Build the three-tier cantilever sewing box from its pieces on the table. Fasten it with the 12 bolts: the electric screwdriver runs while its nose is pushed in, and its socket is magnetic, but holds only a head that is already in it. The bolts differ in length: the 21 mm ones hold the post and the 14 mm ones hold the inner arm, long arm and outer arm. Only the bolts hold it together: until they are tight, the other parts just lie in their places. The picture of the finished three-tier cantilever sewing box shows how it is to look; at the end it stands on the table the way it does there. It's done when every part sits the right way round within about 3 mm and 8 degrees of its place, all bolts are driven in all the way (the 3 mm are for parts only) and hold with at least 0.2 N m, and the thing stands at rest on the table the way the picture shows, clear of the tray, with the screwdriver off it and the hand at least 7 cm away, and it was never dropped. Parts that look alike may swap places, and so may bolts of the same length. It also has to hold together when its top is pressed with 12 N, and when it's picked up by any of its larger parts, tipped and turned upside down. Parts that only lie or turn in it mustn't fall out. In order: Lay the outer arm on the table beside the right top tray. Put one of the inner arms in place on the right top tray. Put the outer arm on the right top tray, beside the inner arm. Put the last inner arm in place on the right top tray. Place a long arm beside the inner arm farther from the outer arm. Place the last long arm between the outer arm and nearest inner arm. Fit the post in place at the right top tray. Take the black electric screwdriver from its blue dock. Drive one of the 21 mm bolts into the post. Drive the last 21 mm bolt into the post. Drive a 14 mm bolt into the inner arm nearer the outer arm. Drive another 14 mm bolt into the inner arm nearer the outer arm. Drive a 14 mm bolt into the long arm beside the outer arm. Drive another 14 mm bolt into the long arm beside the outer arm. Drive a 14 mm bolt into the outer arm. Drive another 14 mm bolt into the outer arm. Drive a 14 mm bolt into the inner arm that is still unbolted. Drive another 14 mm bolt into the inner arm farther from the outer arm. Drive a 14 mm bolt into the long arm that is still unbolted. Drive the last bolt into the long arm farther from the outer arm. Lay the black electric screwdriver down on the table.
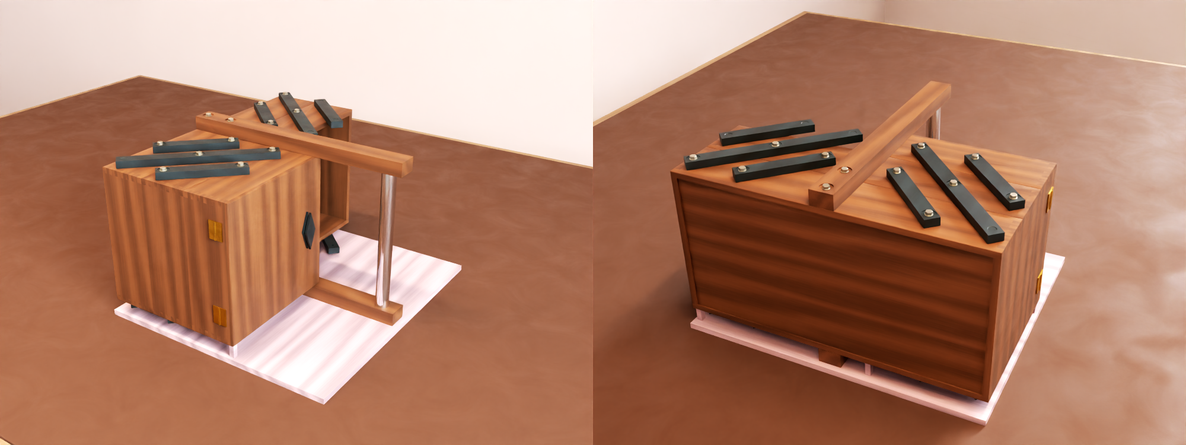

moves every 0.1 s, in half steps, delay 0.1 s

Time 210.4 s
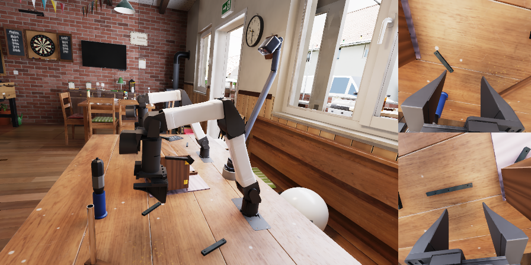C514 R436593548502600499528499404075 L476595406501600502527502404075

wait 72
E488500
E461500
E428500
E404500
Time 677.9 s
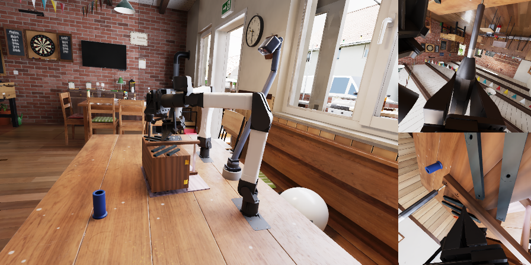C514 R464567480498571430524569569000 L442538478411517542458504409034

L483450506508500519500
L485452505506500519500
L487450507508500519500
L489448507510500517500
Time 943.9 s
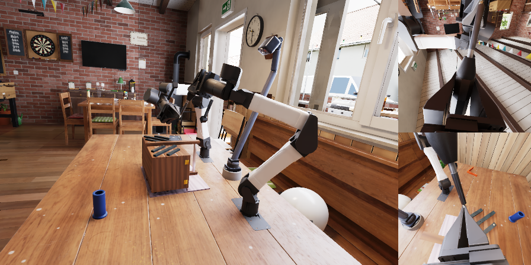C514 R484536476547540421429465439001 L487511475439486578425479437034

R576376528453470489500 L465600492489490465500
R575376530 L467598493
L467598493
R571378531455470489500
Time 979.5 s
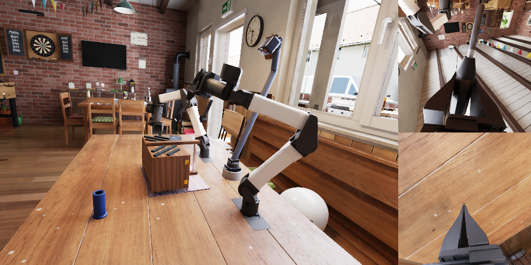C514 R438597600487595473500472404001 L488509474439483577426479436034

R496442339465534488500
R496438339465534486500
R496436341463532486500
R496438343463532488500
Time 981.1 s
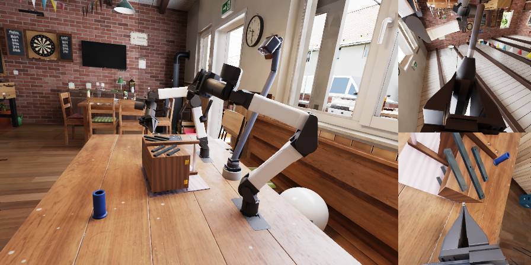C514 R444570521500572431455438436001 L488509474439483577426479436034

R567416376468504459500
R568404380470502461500
R572396385470500461500
R580394387472496459500
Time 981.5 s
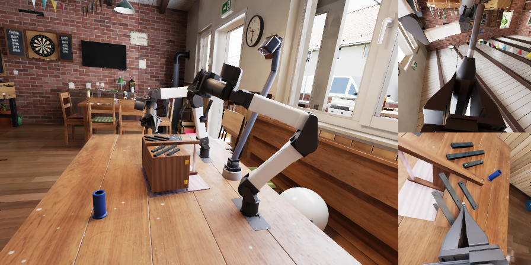C514 R453562504513563423444441442001 L488509474439483577426479436034

R585390392474494457500
R593388397476492455500
R600390407480488454500
R607392416484486456500
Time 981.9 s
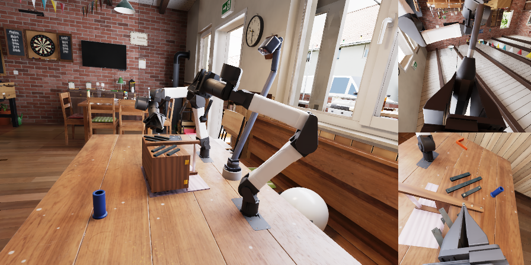C514 R465553489528553420436449443001 L488509474439483577426479436034

R603398432488486459500
R598406449491488465500
R580416468496492476500
R556426483499498490500
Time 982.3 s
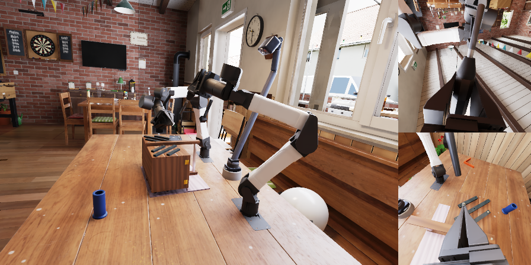C514 R479545478544545422431461438001 L488509474439483577426479436034

R535432491498500500500
R526438499496502504500
R520450504498502504500
R518464506
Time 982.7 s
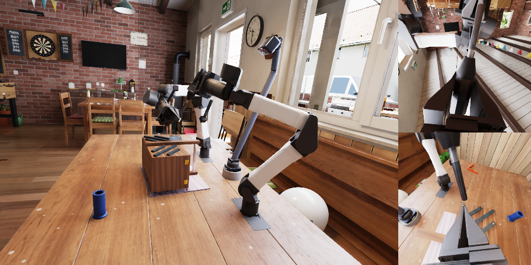C514 R484538476546543423431462438001 L488509474439483577426479436034

hold
hold
R512478505
hold
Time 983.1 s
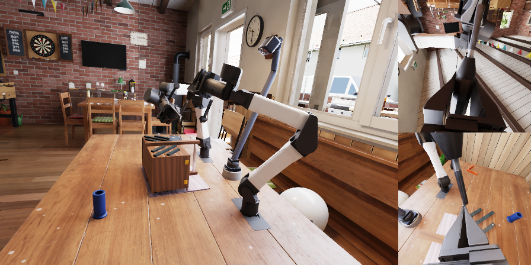C514 R485537476546543423431463438001 L488509474439483577426479436034

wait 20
R510480505
R502484504498502502500 L509444495506498523500
R492490503498502500500 L504446502508500521500
R487492505498504500500 L502450504
R485490507 L497454506506500519500
R491484505494502499500 L496460502506500517500
R495478506492500499500 L496464500505498515500
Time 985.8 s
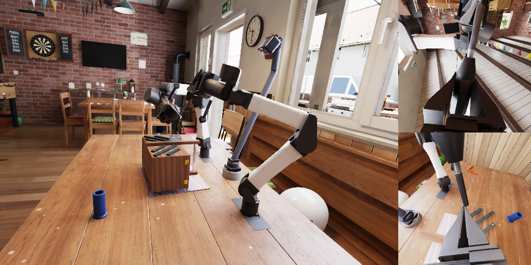C514 R484537477545543422430463439001 L487510475439484578425480437034

R503474506490498497500 L498466498505498515500
R508470505 L498470498505498513500
R508470505488496497500 L498470498
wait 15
R504476504492498497500 L502462496505498515500
R496488502499504494500 L509444493508498523500
R490494499503506492500 L513432491509498527500
R488494499505508492500 L515430491
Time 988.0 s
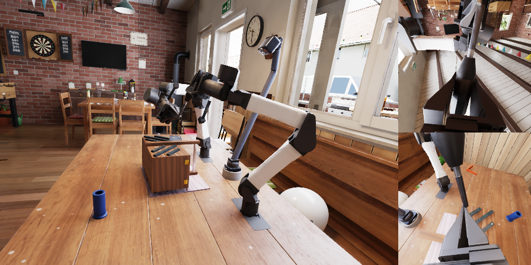C514 R483537477545543422430463439001 L486511475439485577425480437034

R490492501503508492500 L513436493508498525500
R494486501499506494500 L511444495506498523500
R498480504496502496500 L507452495506498519500
R502476504492500497500 L505458494504496517500
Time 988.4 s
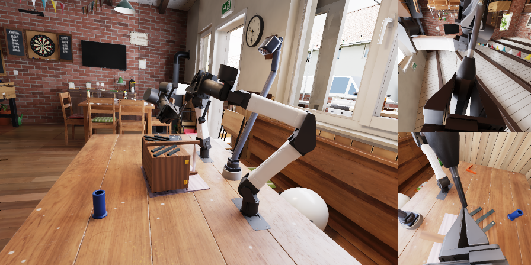C514 R483537476545543422428466440001 L486511475439485578425480437034

R504474504 L503462494
L503462494
hold
hold
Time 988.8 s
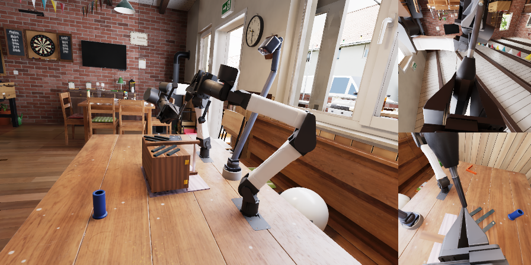C514 R483537476545543422428466440001 L486511475439485578425480437034

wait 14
R502476504492500497500
R502480504 L507450493506496521500
R502484504494500497500 L511438491508498525500
R500486504 L513434491509498527500
R499486506
R501480506492498497500 L511440493508498525500
R503474508490498497500 L507448493506498521500
R505470509488496495500 L505454494506498519500
R509466509486496495500 L503460494504498517500
L503462494
hold
L503462494505496515500
hold
hold
R509468509
hold
hold
hold
hold
hold
hold
hold
hold
hold
R509470509 L503460492
R503480508492498499500 L507448491506498521500
R497494506498502500500 L511434489508498525500
R493496505500502502500 L513432489507498527500
L513432491
R495490506496502502500 L511440491508498523500
R497484506494500499500 L507448493506498521500
R499478506492500499500 L505454492504498519500
R501474506490498499500 L503460494504496517500
R503474508 L503462494
hold
hold
L501462492
hold
hold
hold
hold
hold
hold
hold
hold
hold
hold
hold
hold
R503474506492500497500 L501464492505496515500
R506474505494500495500 L499466492505496513500
R516466506488496495500 L497470492
R525460507484490494500 L497474494503496510500
R520462506486494495500 L495478493
R511466507490498495500 L495482493503496508500
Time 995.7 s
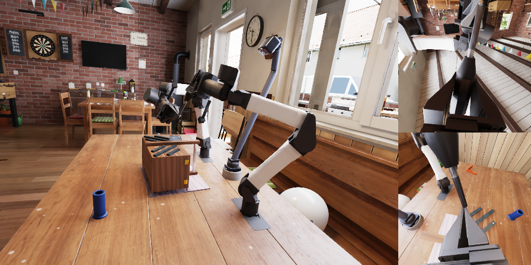C514 R483537476545542422427467440001 L486511475439485577425479437034

R507464509 L493486493501496506500
R509460509488498495500 L491488493
R515454510484494496500
R521450512478490498500
R521448514476488500500
R521450514
R515456512482492498500
R509462509486498497500 L491488493
R507462509488498497500 L491488493502494504500
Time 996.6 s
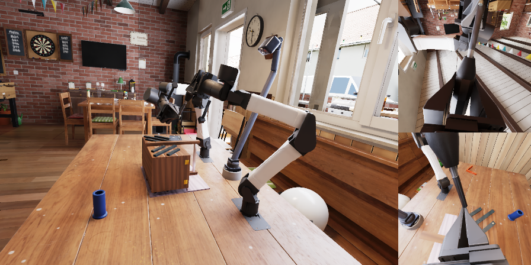C514 R483537477545542421428466440001 L486511475439485578425479437034

hold
R511456511482494498500
R515452514476490500500
R517450516476490502500
R515452516
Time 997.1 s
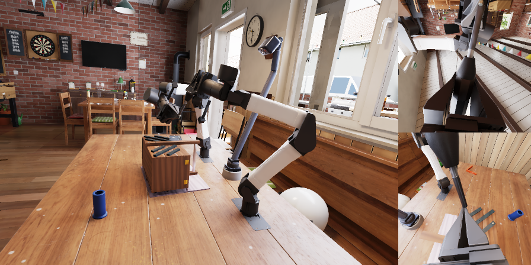C514 R483536477545542421428465440000 L486511475439485578425479437034

R511458513482494500500
R507464509488498499500
R500500500500500500500 L500500500500500500500
hold
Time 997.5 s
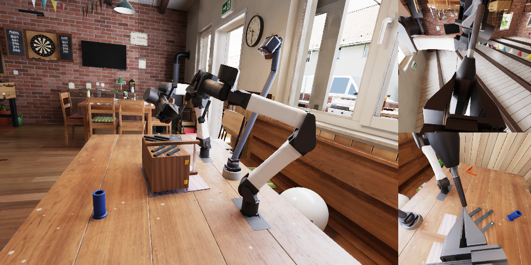C514 R482536477545541421428465440000 L486511475439485578425479437034

hold
hold
hold
hold
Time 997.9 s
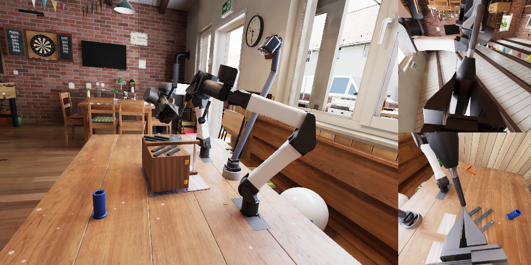C514 R482537477544543421428465440000 L486512475439486578425480437034

hold
hold
hold
hold
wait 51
